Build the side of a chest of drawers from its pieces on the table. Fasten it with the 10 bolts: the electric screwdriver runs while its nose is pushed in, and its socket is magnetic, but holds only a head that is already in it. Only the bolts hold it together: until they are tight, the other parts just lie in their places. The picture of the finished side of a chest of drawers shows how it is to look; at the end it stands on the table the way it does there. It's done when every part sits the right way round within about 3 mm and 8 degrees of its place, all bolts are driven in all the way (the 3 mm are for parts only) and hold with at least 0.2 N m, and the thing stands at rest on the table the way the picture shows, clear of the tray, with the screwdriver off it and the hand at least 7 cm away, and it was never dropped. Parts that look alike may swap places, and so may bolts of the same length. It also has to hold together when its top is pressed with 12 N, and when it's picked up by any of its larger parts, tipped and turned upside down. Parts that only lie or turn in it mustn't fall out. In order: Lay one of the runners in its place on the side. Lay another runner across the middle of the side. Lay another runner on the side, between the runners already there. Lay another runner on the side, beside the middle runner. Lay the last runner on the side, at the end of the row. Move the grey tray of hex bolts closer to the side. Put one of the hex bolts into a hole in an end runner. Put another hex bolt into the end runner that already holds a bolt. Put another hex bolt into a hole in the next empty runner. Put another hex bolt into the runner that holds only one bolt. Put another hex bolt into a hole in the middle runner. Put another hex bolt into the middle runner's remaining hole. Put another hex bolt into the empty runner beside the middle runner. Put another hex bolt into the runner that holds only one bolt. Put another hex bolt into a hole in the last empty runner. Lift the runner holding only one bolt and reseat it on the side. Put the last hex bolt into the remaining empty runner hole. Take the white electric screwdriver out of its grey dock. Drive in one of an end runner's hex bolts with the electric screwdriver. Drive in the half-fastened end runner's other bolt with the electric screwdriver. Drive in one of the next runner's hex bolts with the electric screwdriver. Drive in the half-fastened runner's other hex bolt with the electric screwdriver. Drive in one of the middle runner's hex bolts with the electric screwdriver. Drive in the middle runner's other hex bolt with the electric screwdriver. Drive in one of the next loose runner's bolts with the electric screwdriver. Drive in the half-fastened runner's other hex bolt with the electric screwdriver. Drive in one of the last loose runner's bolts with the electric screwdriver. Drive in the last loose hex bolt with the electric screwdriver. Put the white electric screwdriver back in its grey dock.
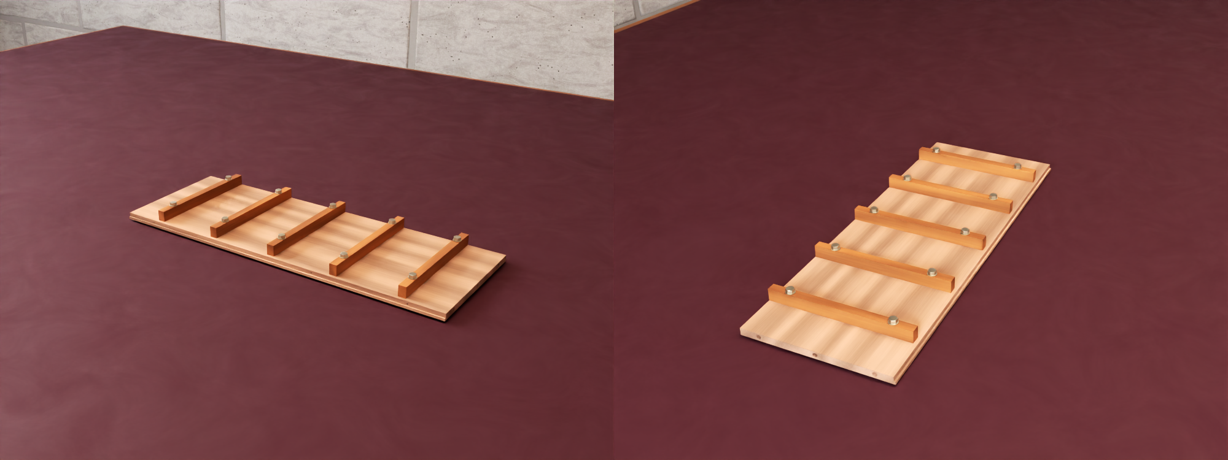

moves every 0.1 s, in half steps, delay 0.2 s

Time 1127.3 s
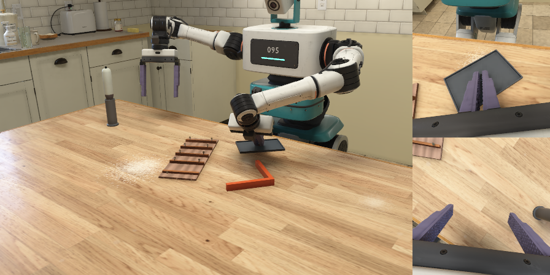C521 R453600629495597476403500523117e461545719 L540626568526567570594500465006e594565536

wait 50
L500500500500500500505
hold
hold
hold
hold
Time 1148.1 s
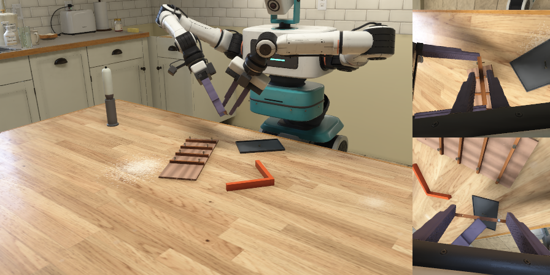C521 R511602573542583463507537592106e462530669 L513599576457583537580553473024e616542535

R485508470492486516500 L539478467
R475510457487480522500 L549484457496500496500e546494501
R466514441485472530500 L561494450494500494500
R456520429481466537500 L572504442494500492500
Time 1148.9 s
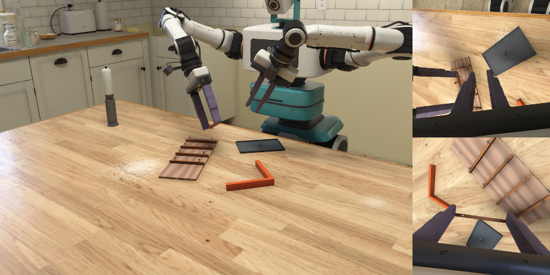C521 R500607555526588461464547581106e466533654 L535594558462587531583547470024e635543535

R448522415489456548500 L580512434490500490500
R448522413489456548500 L580512436490500490500
R450524419491458546500 L578510438492500490500
R454526427495464544500 L574510440492500490500e536508513
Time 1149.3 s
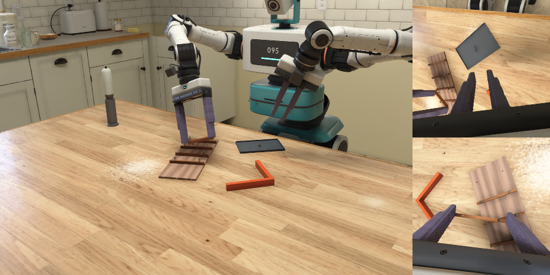C521 R489612536509590458425534556106e474539638 L553597543469591526586539468024e648546538

R464528439497470536500 L565510448492500490500
R473528453497476528500 L553508455494500492500
R481528469498486518500 L537508469496500494500
R488524484498494510500 L525504481
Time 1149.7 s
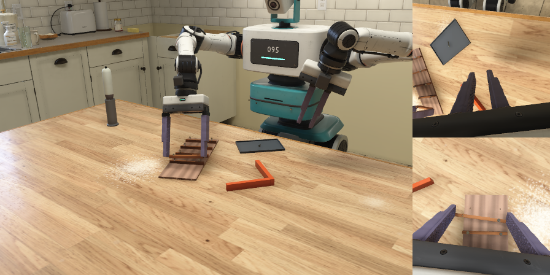C521 R480618521494589455405509530106e485548625 L570599531475595521589531466024e656549541

R494518494 L514502490498500498500
R498512498500498502500
R500506500
hold
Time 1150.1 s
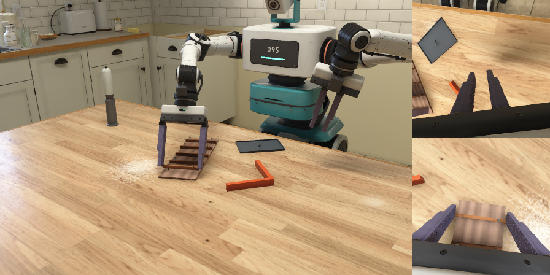C521 R477623516489588453403501523106e489554622 L576600526477596519590528466024e659551542

hold
hold
hold
hold
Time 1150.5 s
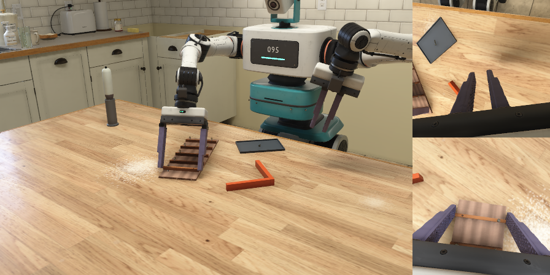C521 R477624516489588454403500523106e489554621 L576600526478596519590528466024e659551542

hold
hold
hold
hold
hold
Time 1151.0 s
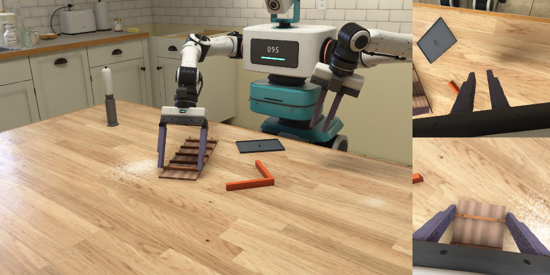C521 R477624516489588454403500523106e489554621 L576600526478596519590528466024e659550542

hold
hold
hold
hold
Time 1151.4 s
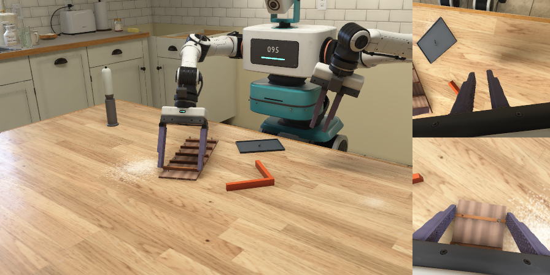C521 R477624516489588454403500523106e489554621 L576600526478596519590528466024e659550542

R500502500
R500506500
R500508498
R500506498
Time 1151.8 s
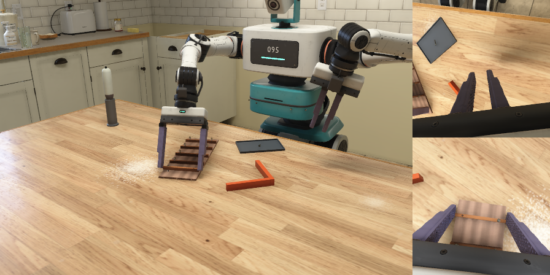C521 R477624516489588454403500523106e489554621 L576600526478596519590528466024e659550542

R500504500
hold
hold
hold
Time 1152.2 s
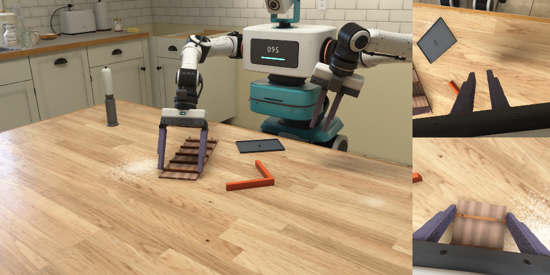C521 R477626516489588454403500523106e489555621 L576600526478596519590528466024e659551542

hold
hold
hold
hold
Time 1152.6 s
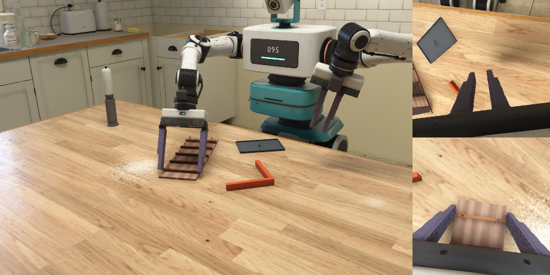C521 R477626516489588454403500523106e489555621 L576600526478596519590528466024e659551542

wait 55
R500500500500500500514
R500500500500500500510 L496502506502500498500
L488506512504500496500
R500498500 L477512523510500492500
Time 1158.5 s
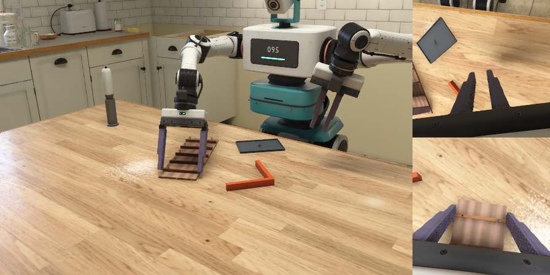C521 R477626516489588454403500523106e489555621 L576600526478596519590528466024e659551542

R502492500 L469516535516502488487
R500484504 L459520549522502483500e437482478
R498476508 L450524561525500479500
R495472520502500500500 L442528566527500477500
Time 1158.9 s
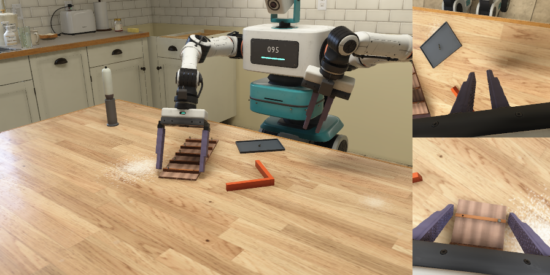C521 R477625516489588454403500523116e489554621 L571603531483595526591525467024e652549539

R493470536 L440532570531500477500
R487472554504500498500e459448545 L438534572533500477500e396510485
R484474572 L438532572531502477500
R482478588506500498500 L440532568529502479500
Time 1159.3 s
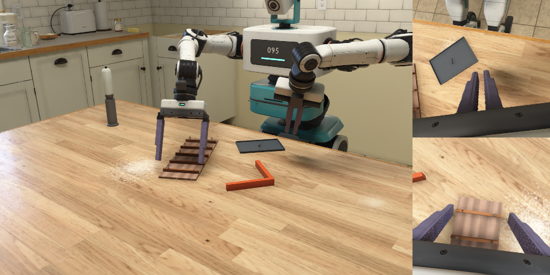C521 R476619521489588454403499523116e485549626 L559609545500589546595515471011e632548534

R479482597508500498500 L446532565525500481500
R479484599508500496500 L457532553520500483500
R479486601508500496500 L467530541516500486500
R477486603508500498500 L477528527510500492500
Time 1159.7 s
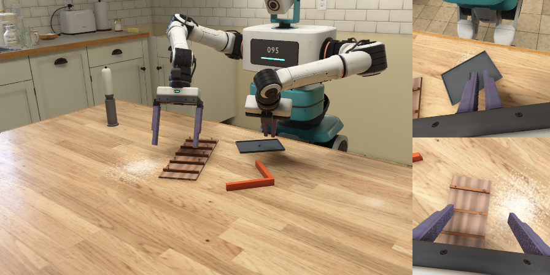C521 R472614539489590457403499523116e473537641 L546616561515575565596505472011e608554533

R477486603508500498500 L488526516506500496500
R479484603508500498500 L496520506
R479486603510500498500 L498514500e498500500
R479486601510500496500e486490586
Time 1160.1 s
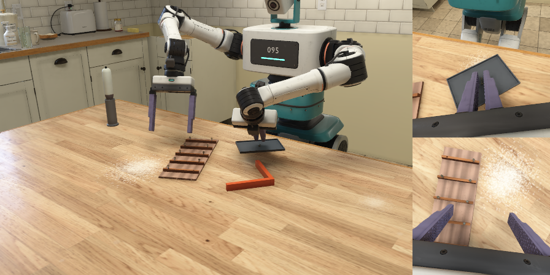C521 R467610562491592461403500523116e465530660 L540623568521567571596500472011e598560535

R479486601508500496500 Le500496500
R479490603508500498500e487518594
R477482601508500498500e487534594 L500498500e500494500
R475488601510500498500
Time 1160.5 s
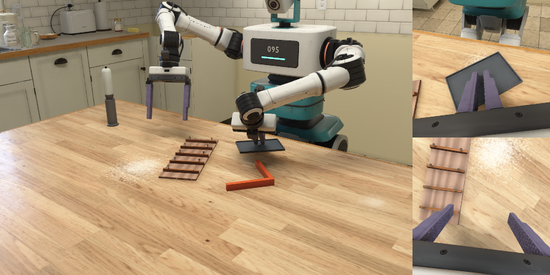C521 R463607584492594466403500523116e460528680 L540625568521567572596500472011e597561535

R475484601508500498500
R477484599508500498500
R477486595508500498500e506542576
R480488583508500498500
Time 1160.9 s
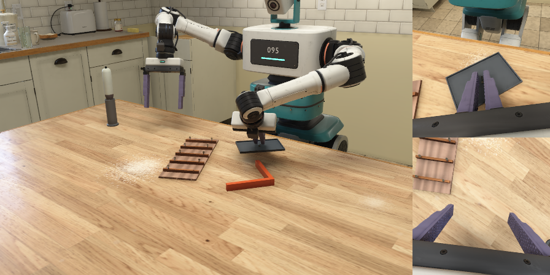C521 R458604607493595470403500523116e459535701 L540624568521567571596500472011e597560535

R482490570508500498500
R489492550
R493494530504500500500
R496498516
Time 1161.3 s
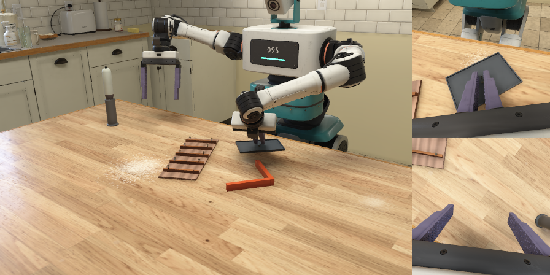C521 R453601625494596474403500523116e460543717 L540624568521567571596500472011e597561535

hold
hold
hold
hold
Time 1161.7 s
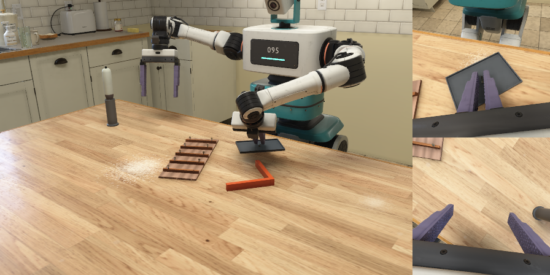C521 R452600629494597476403500523116e461545719 L540624568521567571596500472011e597560535

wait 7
L500504500
L500508500
L500508500
L500508500
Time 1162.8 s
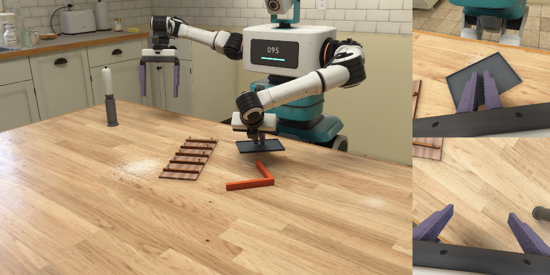C521 R452600629494597476403500523116e461545719 L540625568521567571596500472011e597561535

L500506500
L500504500
L500502500500500500495
hold
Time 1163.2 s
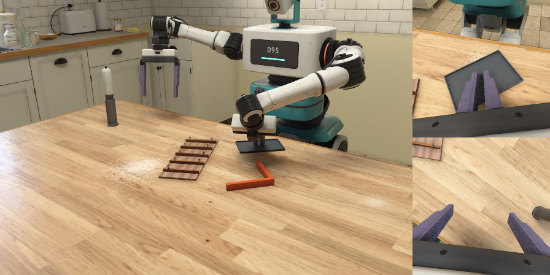C521 R452600629494597476403500523116e461545719 L540626568521567571596500472011e597562535

hold
hold
hold
hold
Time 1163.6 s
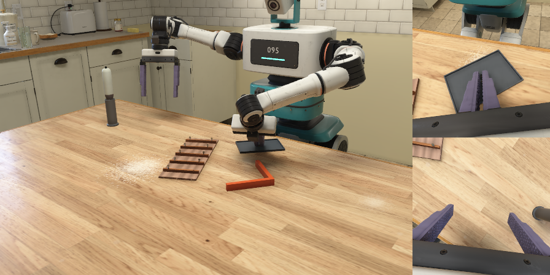C521 R452600629494597476403500523116e461545719 L540627568521567571596500472006e597562535

L500500500500500500497
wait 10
L500498500
L500494500
L498490498
L496482496498500500500
L492476494494500502500
L480474483484500504500
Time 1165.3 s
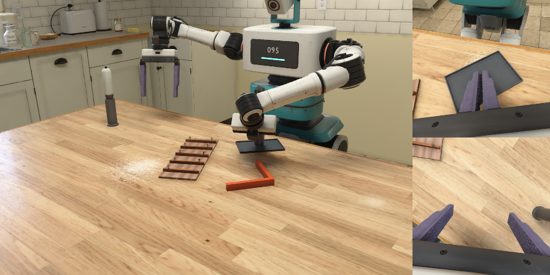C521 R452600629494597476403500523116e461545719 L540625568521567571596500472006e597561535

L467476469474498507500
L451482455464500511500
L440488442454500511500e467448521
L428494434446498513500
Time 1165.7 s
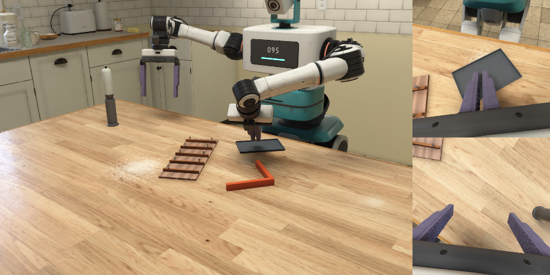C521 R452600629494597476403500523116e461545719 L536620563518575563596500473006e596555536

L422498428442498516500
R500500500 L422500428439498518500
L420498426439498518500e465458533
L420498426440498516500
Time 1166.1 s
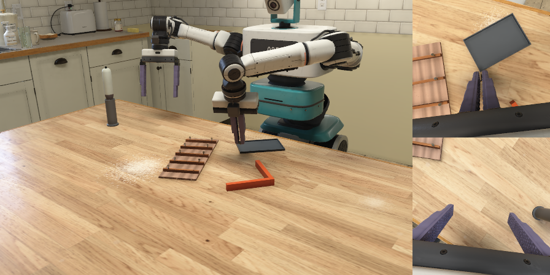C521 R452600629494597476403500523116e461545719 L521618549510595529597498474006e588545541

L420498428440498516500
L422502430441498518500
L426506434445498519500
L438510444454500515500
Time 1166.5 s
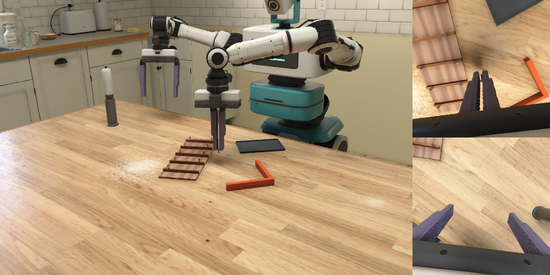C521 R452600629494597476403500523116e461545719 L503618532498599484597498476006e579538549

L453514459464500511500
L469518471474500509500
L483520482484500506500
L492518492e494518498
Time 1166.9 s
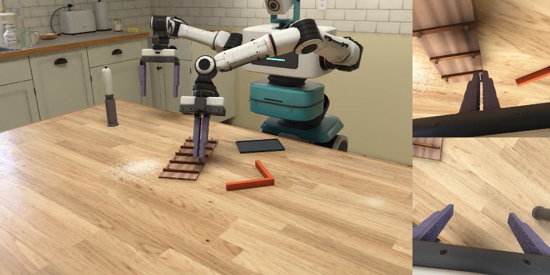C521 R452600629494597476403500523116e461545719 L489619520488586451597500477006e570539556

L496512498
R500500500
hold
hold
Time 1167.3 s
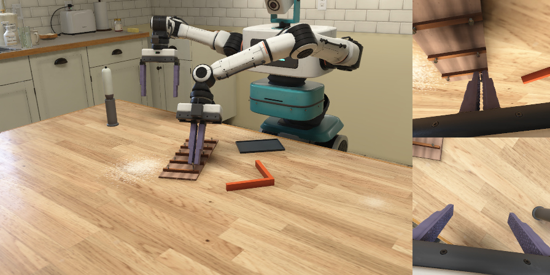C521 R452600629494597476403500523116e461545719 L486622517486582445597501477006e568542557

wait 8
L500502500
L500504500
L500506500
L500506500
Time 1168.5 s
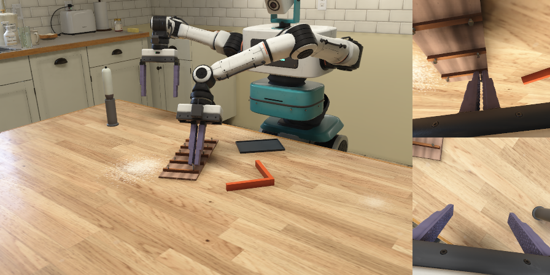C521 R452600629494597476403500523116e461545719 L487622517486582445597501477006e568543557

L500506500
hold
L500502500
hold
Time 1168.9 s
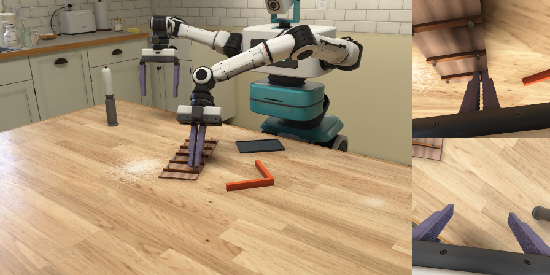C521 R452600629494597476403500523116e461545719 L487624517486582445597501477006e567543557

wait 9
L502504500
L502508502
L500508502
L500508500
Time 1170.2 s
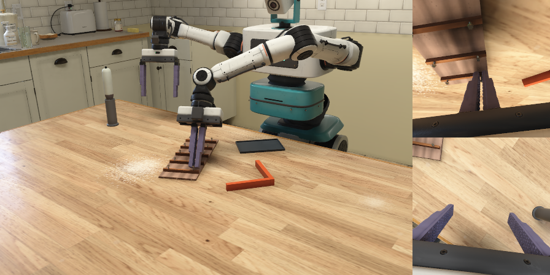C521 R452600629494597476403500523116e461545719 L487625517486582445597501477006e567543557

hold
L502504500
hold
hold
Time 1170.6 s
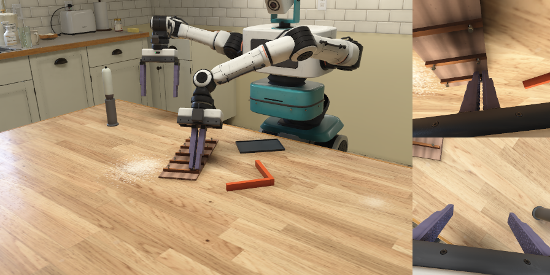C521 R452600629494597476403500523116e461545719 L487626517486582445597501477006e567544557

hold
hold
hold
hold
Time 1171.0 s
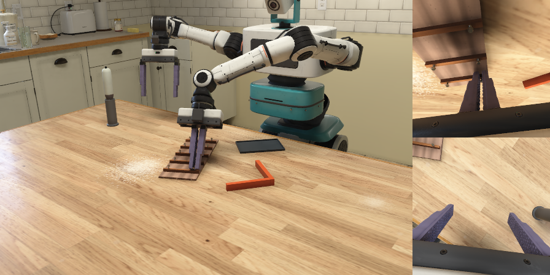C521 R452600629494597476403500523116e461545719 L487626517486582445597501477006e567544556

hold
hold
hold
hold
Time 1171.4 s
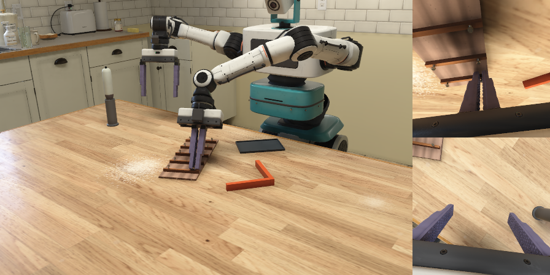C521 R452600629494597476403500523116e461545719 L487626517486582445597501477006e567544556

hold
hold
hold
hold
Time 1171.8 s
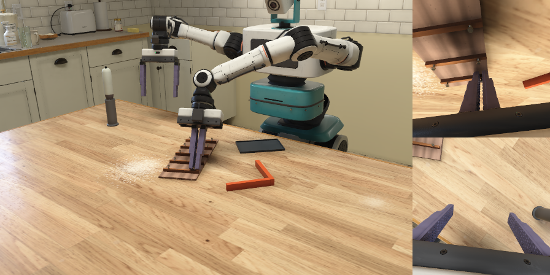C521 R452600629494597476403500523116e461545719 L487626517486582445597501477006e567544556

hold
hold
hold
hold
